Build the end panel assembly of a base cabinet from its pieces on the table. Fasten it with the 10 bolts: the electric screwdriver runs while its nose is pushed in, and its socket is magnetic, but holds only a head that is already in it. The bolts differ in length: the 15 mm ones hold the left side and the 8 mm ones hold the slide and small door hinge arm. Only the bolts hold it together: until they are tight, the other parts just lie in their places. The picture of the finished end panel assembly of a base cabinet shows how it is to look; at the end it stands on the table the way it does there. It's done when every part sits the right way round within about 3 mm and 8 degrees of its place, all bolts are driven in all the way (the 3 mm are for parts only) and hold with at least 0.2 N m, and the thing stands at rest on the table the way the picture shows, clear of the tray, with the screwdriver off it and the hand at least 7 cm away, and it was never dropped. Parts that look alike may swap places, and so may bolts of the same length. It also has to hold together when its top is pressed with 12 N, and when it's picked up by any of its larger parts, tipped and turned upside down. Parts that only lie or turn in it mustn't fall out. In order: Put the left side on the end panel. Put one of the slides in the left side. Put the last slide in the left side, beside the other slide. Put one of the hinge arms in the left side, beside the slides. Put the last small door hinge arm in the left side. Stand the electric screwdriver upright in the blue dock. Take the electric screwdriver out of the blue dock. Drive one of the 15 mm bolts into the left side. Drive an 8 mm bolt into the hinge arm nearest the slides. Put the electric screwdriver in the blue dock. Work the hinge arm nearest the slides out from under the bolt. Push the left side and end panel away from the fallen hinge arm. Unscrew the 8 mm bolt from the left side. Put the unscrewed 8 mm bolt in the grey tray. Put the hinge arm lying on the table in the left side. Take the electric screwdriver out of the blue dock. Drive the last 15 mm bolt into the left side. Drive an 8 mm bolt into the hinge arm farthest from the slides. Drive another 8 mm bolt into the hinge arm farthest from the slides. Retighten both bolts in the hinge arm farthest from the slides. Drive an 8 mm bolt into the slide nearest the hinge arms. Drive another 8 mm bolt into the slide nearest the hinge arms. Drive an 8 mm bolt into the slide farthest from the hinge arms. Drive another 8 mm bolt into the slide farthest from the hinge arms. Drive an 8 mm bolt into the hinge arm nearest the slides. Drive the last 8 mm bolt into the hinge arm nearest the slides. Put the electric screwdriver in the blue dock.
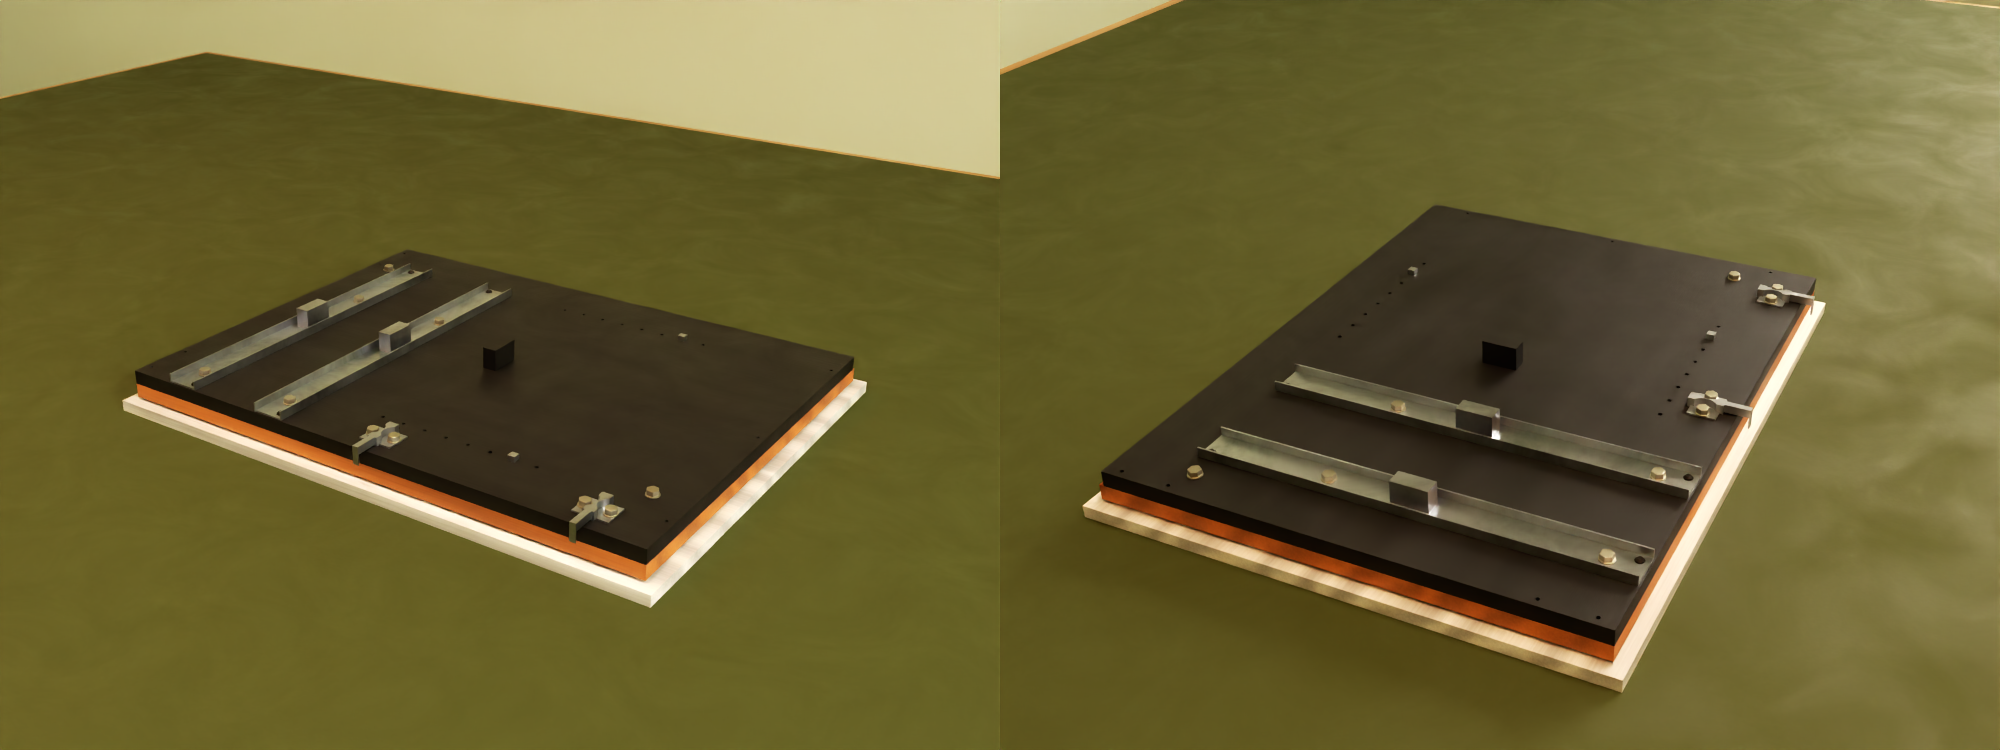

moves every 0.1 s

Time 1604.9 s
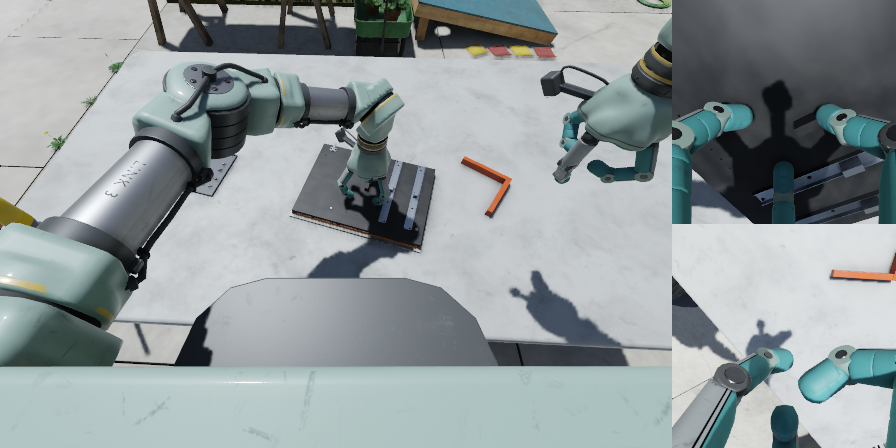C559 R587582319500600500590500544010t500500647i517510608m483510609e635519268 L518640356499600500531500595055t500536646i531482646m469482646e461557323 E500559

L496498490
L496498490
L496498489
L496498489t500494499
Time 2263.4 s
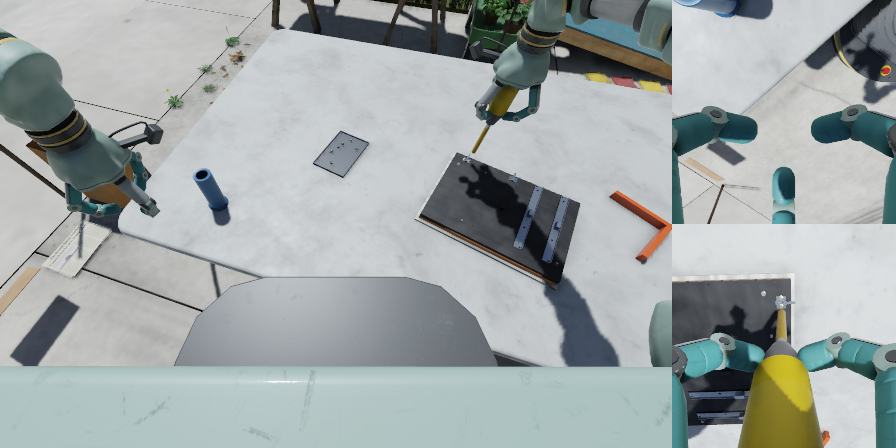C559 R591610384501600501590498543028t500476632i519509632m481510632e603539314 L417607323501600500586500450044t500530633i526485633m474485633e366553275 E500559

hold
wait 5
Rm524482477
hold
Ri476486480
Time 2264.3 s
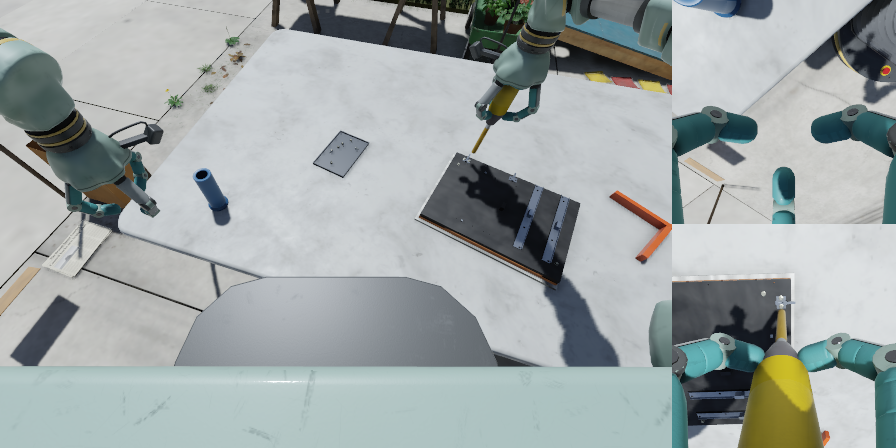C559 R591610384501600501590498543028t500476632i519509632m481510632e603539314 L417607323501600500586500450044t500530633i526485633m474485633e366553275 E500559

hold
hold
hold
hold
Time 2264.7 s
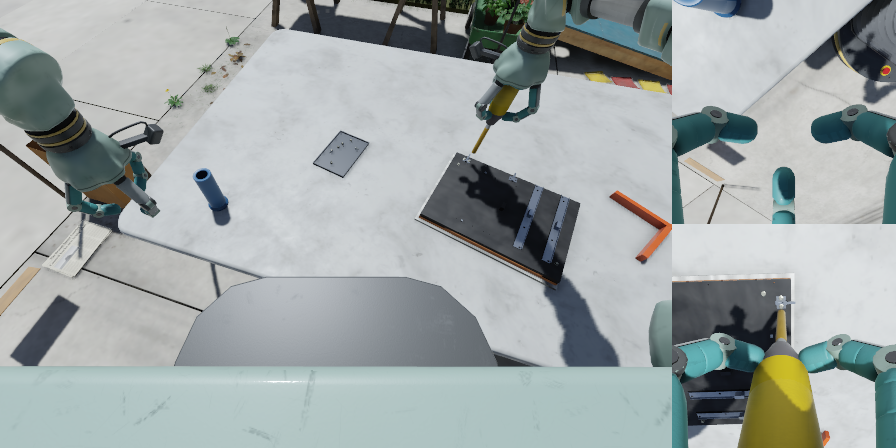C559 R591610384501600501590498543028t500476632i518510632m480509632e603539314 L417607323501600500586500450044t500530633i526485633m474485633e366553275 E500559

hold
Rm525484477
hold
hold
hold
hold
hold
hold
hold
hold
Ri477484480
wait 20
Rm525485476
hold
hold
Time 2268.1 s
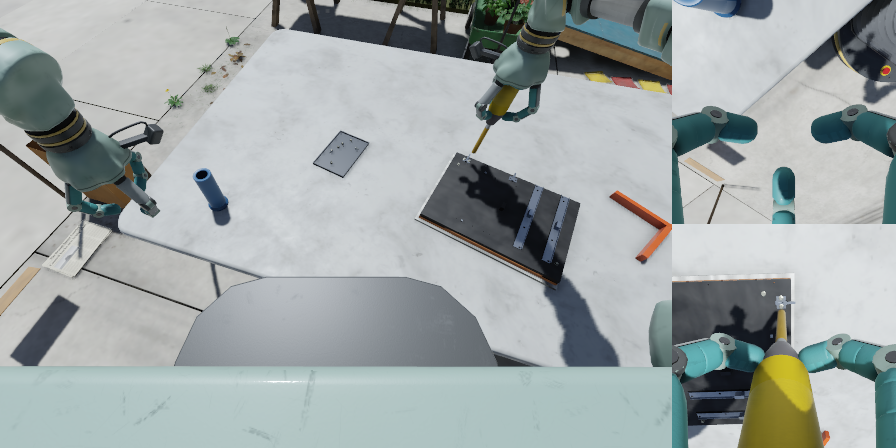C559 R591610384501600501590498543028t500476632i518509632m481509632e603539314 L417607323501600500586500450044t500530633i526485633m474485633e366553275 E500559

Ri477484480m525484477
hold
hold
hold
hold
hold
hold
hold
hold
Rm525485477
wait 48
Rm525484476
hold
Ri478484481
hold
hold
hold
hold
hold
hold
hold
hold
hold
hold
Ri477484481
hold
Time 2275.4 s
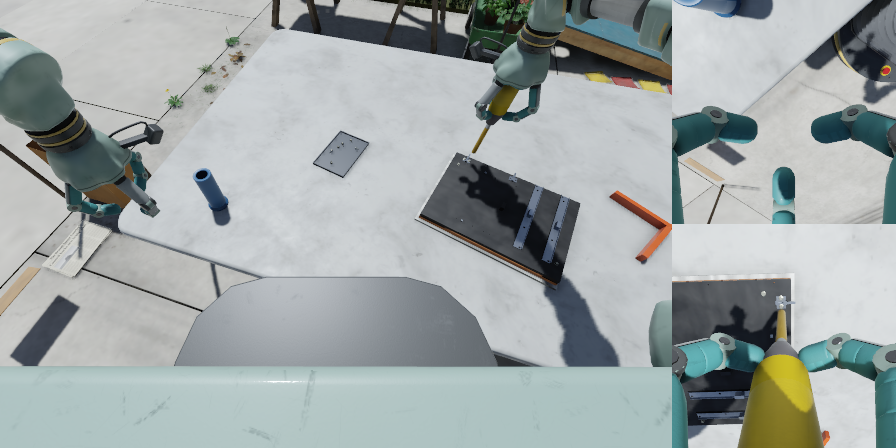C559 R591610384501600501590498543028t500476632i519509632m481510632e603539314 L417607323501600500586500450044t500530633i526485633m474485633e366553275 E500559

hold
hold
hold
hold
hold
hold
hold
hold
Ri477484480
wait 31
Rm525484477
hold
hold
hold
hold
hold
hold
hold
hold
hold
hold
hold
hold
hold
hold
hold
hold
hold
hold
hold
hold
hold
hold
hold
hold
hold
hold
hold
R498498499
R496498501
R493499502
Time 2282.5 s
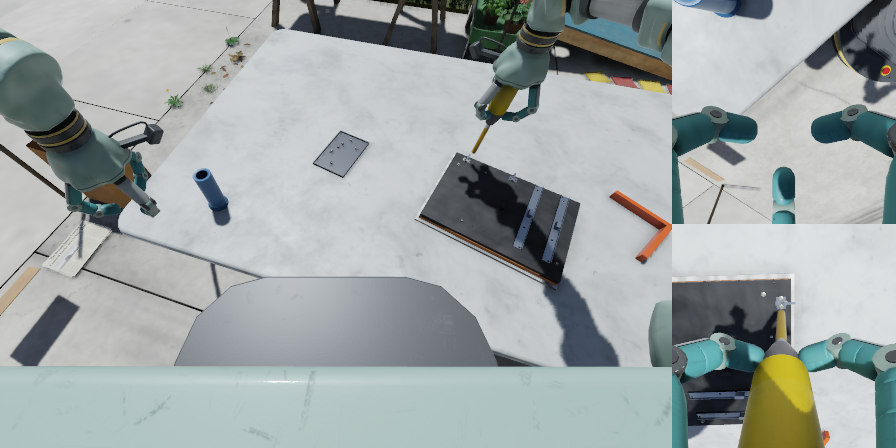C559 R591610384501600501590498543028t500476632i519509632m481510632e602539314 L417607323501600500586500450044t500530633i526485633m474485633e366553275 E500559

R492499503500500501500
R494499503
hold
R498498500
